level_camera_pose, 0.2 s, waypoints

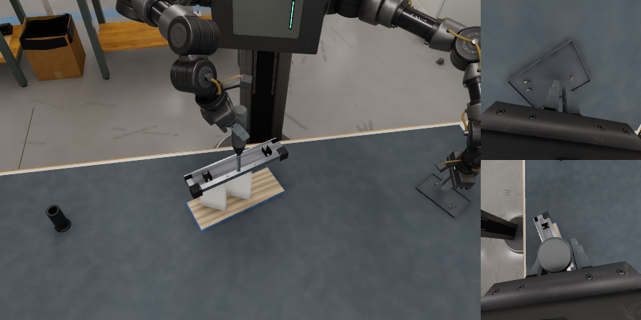R 5 722 666, 47 88 9, 30 -6 -95, 37. L 672 1063 738, -5 99 11, 8 -10 99, 8. Base. Camera 1099, 0 78 62, 100 -1 0
R501680417547588509530494405037 L668766435495599511508490599008 B500500500

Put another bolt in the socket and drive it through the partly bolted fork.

R514681422546588511539491408027 L669766437494600507506493600009
